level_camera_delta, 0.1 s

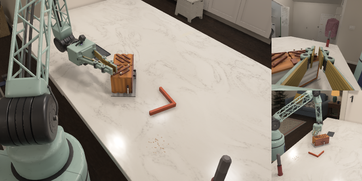R -113 691 960, 75 2 -66, -66 -1 -75, 14. Base. Camera 822, 0 65 76, 100 0 0

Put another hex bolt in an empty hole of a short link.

R500496500 B500500500
